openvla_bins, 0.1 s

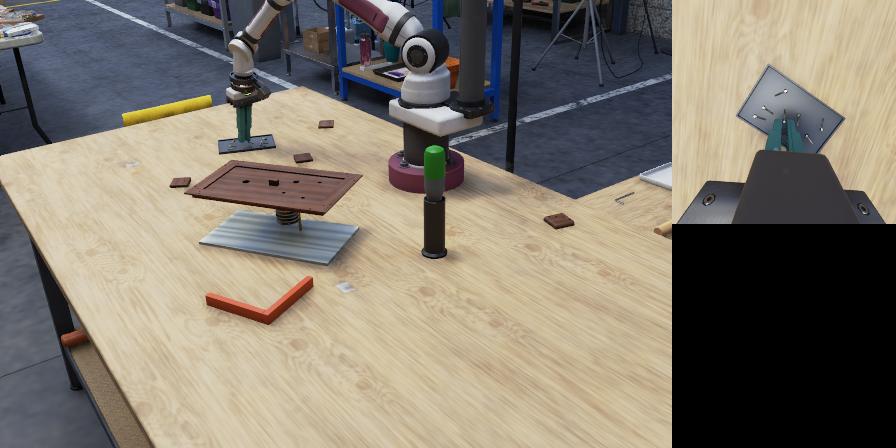R -239 -228 1900, -6 82 56, 78 -31 55, 6. Camera 667, -6 -89 -45

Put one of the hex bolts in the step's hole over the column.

130 125 116 123 128 133 0
